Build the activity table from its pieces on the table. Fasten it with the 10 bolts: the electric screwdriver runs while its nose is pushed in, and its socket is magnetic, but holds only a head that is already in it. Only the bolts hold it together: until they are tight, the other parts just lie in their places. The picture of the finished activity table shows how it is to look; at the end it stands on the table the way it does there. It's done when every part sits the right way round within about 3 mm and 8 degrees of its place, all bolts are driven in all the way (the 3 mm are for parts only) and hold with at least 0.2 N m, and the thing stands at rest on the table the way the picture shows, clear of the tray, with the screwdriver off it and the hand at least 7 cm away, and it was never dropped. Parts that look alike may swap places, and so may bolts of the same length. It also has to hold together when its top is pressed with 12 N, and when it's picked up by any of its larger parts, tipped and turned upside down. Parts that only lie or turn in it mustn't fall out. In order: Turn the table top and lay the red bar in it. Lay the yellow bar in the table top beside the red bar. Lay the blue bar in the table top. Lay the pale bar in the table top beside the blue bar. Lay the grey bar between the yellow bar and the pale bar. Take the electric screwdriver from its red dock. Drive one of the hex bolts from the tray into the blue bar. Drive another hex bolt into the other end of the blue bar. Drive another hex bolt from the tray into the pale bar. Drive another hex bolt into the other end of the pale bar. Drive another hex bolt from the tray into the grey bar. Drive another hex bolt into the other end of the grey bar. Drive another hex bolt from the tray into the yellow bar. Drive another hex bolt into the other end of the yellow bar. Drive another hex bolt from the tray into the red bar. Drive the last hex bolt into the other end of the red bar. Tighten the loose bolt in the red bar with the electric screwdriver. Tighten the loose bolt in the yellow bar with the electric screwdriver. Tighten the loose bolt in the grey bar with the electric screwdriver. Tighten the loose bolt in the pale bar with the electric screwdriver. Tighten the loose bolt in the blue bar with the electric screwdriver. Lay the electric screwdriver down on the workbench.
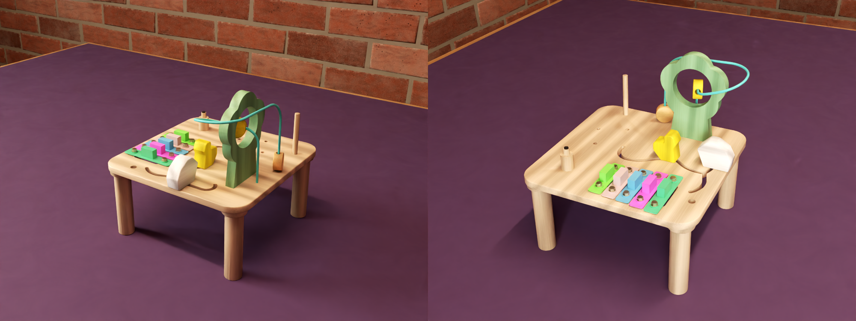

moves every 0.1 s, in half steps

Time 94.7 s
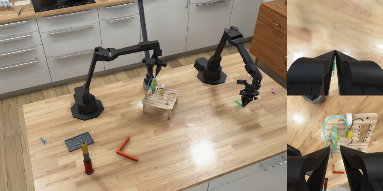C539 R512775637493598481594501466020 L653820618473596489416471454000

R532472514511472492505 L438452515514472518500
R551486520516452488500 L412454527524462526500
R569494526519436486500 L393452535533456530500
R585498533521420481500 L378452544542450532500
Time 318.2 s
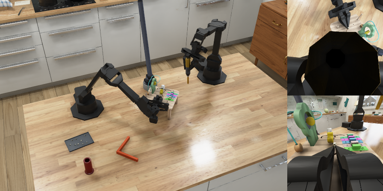C539 R523800617533524591594502466002 L559755624472594480436497577027

L358480467487550515500
L360484468487550515500
L365486469487550515500
L371488470487548515500
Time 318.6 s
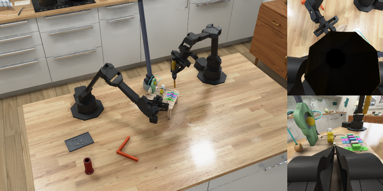C539 R523800617533524591594502466002 L538756618463592485459498591027

L380490472487544515500
L395488477489538515500
L415486485489530515500
L439486492492522512500
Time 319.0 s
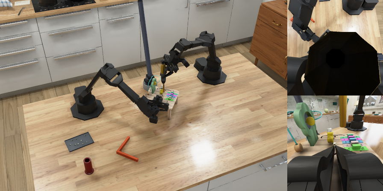C539 R523800617533524591594502466002 L523760614456589491478500598027

L461492500494514509500
L479484506493510508500
L492460512490506510500
L499452515490504510500
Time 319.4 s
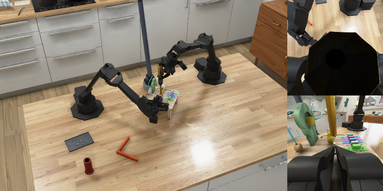C539 R523800617533524591594502466002 L519762614455589492482500598027

L501452516
L502446518
hold
L499448515
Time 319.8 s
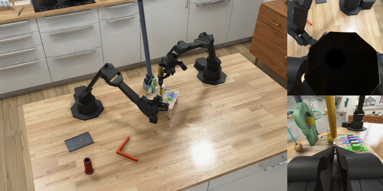C539 R523800617533524591594502466002 L520763614455589492482500598027

hold
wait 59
L499448513
L497448513
L495452515
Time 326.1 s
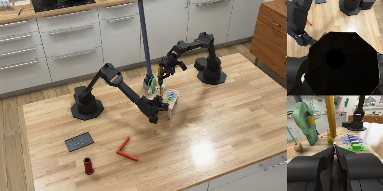C539 R523800617533524591594502466002 L520763615455589492482500598027

L493456516
L494458518
L497454515
L502452512
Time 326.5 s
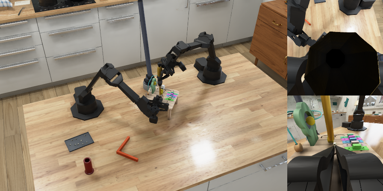C539 R523800617533524591594502466002 L519764615455589492483500598027

L508450507
L509450504
L509448504
hold
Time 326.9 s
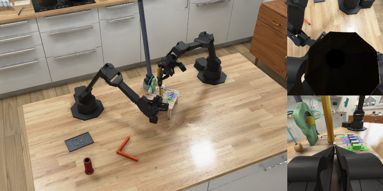C539 R523800617533524591594502466002 L519765615455589492483500599027

hold
hold
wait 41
L507446505
L509450504
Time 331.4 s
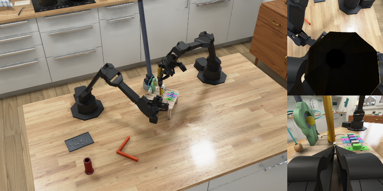C539 R523800617533524591594502466002 L519765615455589492483500599027

L509452506
L511452506
L511452506
L509452506
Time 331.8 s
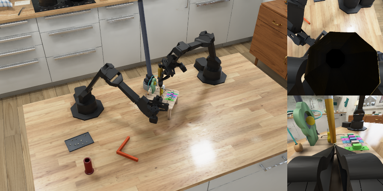C539 R523800617533524591594502466002 L520766616455589492483500599027

L507454505
L507456505
L508456507
L509458506
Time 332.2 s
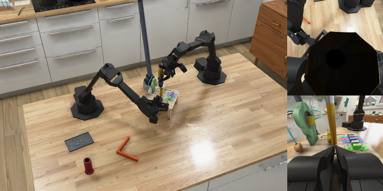C539 R523800617533524591594502466002 L520767616454589492483500599027

L509462506
L509464506
L509466504
hold
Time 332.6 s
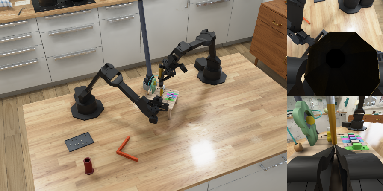C539 R523800617533524591594502466002 L521767616453588491483501599027

L507464503493496508500
L505464505493486508500
L504464507493476506500
L502464508493468506500
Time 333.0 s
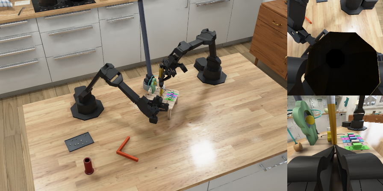C539 R523800617533524591594502466002 L521767616453588488477501597027

L500464508493472504500
L497464507493480506500
L495464505
hold
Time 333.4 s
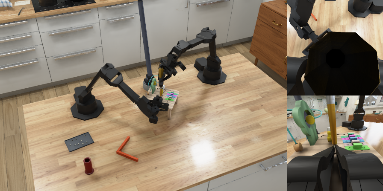C539 R523801617533524591594502466002 L521768616456588482465502594027

L497464505493500506500
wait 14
L498464502
L502464500
L504464501493494506500
L503464505493484506500
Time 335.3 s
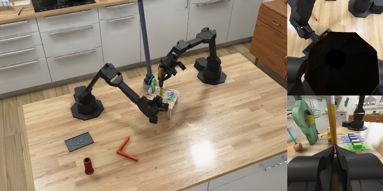C539 R523801617533524591594502466002 L521768616456588481464502593027

L502464508493474506500
L502464510491470506500
L499466506493476506500
L495468503493486506500
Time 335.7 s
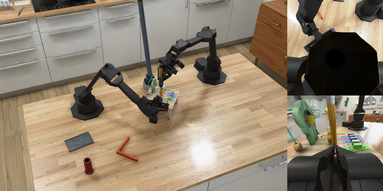C539 R523801617533524591594503466002 L521768616459588474451503587027

L492470500
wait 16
L498468498
L502468498493498506500
L500466500493490506500
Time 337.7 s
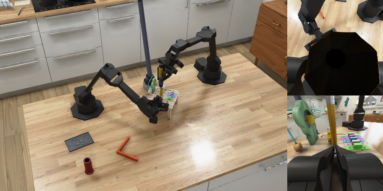C539 R523801617532524591594503466002 L521768616460588473448503586027

L496464503493480506500
L495464503493472506500
L495464505493472506500
L495464507493480506500
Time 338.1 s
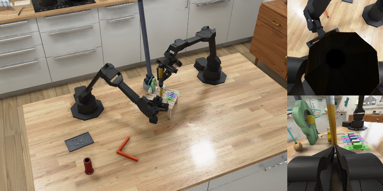C539 R523801617533524591594503466002 L521768616465588468437503578027

L495464507
L495464507493496506500
hold
hold
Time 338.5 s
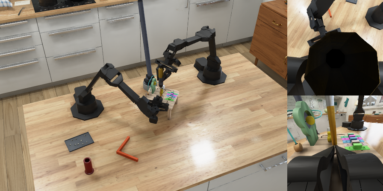C539 R523800617533524591594503466002 L521768616467588465434504575027

hold
hold
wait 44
R504482499499502496514
R504482499499502496508
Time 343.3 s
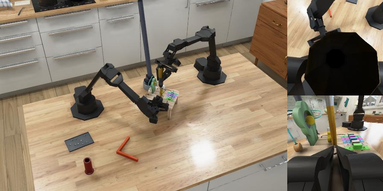C539 R523800617533524591594503466009 L521768616467588465434504575027

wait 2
R504478497499500494500 L497462505
R502468491 L496458501
R499462484496500493500 L494456499
R493460477494500491500 L493452497
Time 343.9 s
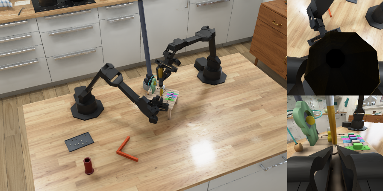C539 R523800617532524592594503466009 L521767616467588466434504575027

R485460466491502486500 L495454495
R473458461483502479500 L500458492
R458462456471500471500 L504462489495502507500
R436470450460498464500 L509464486497502507500
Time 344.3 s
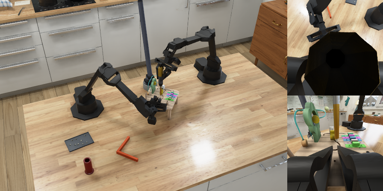C539 R519799613534527590594495466009 L521765616467588466434504575027

R419478444448496456500 L519464484
R402484435439492452500 L528460486497500505500
R391488429430488449500 L536454488497500505500
R384492424426482450500 L541450491497500505500
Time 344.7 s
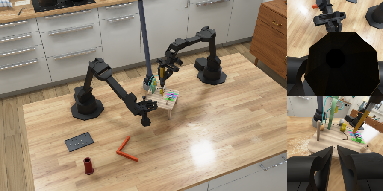C539 R505799603539544581590464477009 L524766614467589468435503576027

R380496423423478455500 L547448490
R378502424424472459500 L553448489495500507500
R376506424425468463500 L553450489495502507500
R376508424426462467500 L551456489
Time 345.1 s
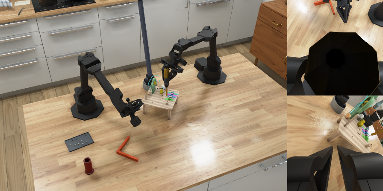C539 R486801592541564565579440510009 L530766612468590470435502576027

R376508424427458473500 L543460491495500507500
R378508424428454478500 L534460495495500507500
R378508424429450482500 L522460499
R376512424432446488500 L515460501
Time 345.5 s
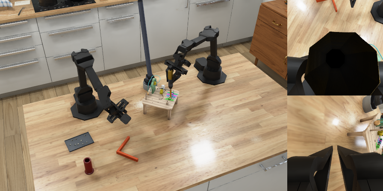C539 R467804580537580547562441552009 L535767610468591472435501576027

R376514424435444491500 L511460502
R376518424438440497500 L507458503
R378520424441438500500 L506456501
R378522424444436506500 L506454501
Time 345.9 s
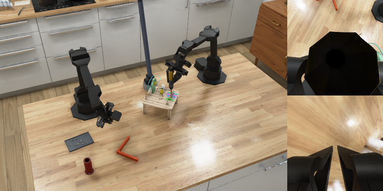C539 R448808568527592529536463585009 L536768610469591473435501576027

R376524428449434509500 L508454500
R375528430454432514500
R378530434461432516500
R385532438465436520500
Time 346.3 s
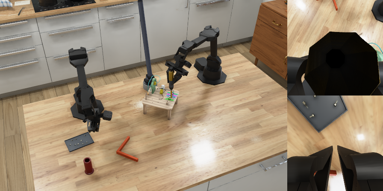C539 R429813557514598512501488599009 L536769610469591473435501576027

R398532444474444520500
R417532454479454517500
R437528464486466513500
R458528476491478508500
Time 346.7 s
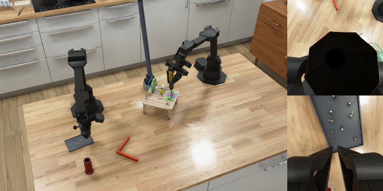C539 R415818550503600502473499596009 L536769610468591473435501576027

R472526485495488505500
R484524491
R489520496
R493514497
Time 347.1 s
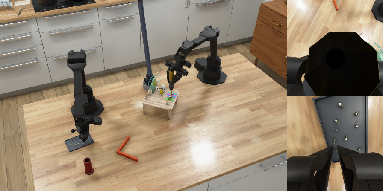C539 R412823548501600500469500595009 L536769610468591473435501576027

hold
hold
hold
hold
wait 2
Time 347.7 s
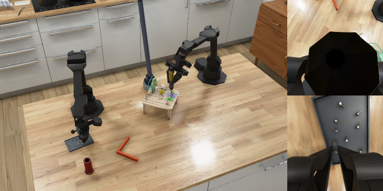C539 R411824548501600500469500595009 L536769610468591473435501576027

hold
hold
hold
hold
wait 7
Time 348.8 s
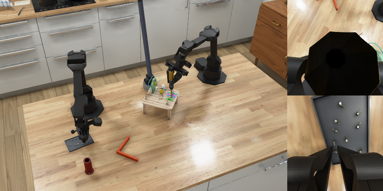C539 R411824548501600500469500595009 L536769610468591473435501576027

hold
hold
hold
hold
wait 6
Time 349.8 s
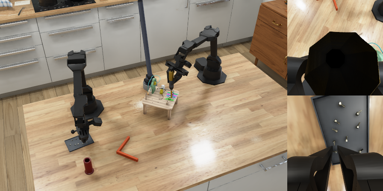C539 R411824548501600500469500595009 L536769610468591473435501576027

hold
hold
hold
hold
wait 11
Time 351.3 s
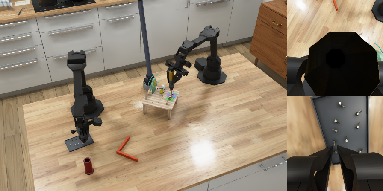C539 R411824548501600501469500595009 L536768610468591473435501576027

hold
hold
hold
hold
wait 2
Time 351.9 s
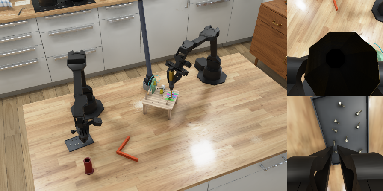C539 R411824548501600501469500595009 L536768610468591473435501576027

hold
hold
hold
hold
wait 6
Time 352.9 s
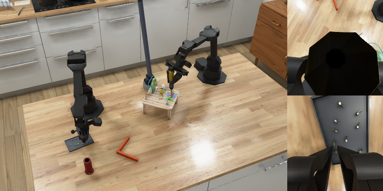C539 R411824548501600501469500595009 L536768610468591472435501576027

hold
hold
hold
hold
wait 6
